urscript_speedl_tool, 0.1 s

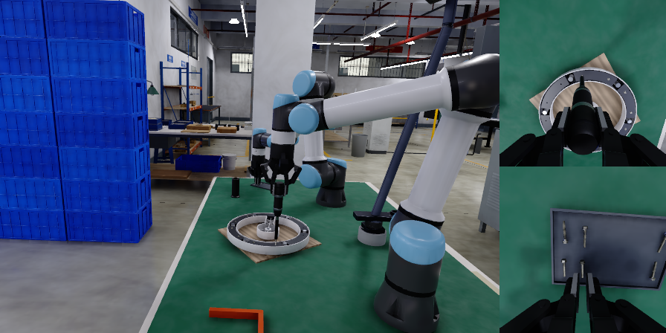R 62 502 1813, 0 100 -1, 84 0 -54, 8. L 105 304 1005, -2 100 1, -100 -2 1, 29. Camera 542, 1 23 97, 100 -3 0

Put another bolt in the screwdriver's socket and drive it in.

speedl(in_tool([0.012, 0.002, 0.022, 0.00, 0.00, 0.00]), a=5) # right
rq_move(228) # right
speedl(in_tool([0.000, 0.000, 0.007, 0.00, 0.00, 0.00]), a=5) # left
rq_move(255) # left
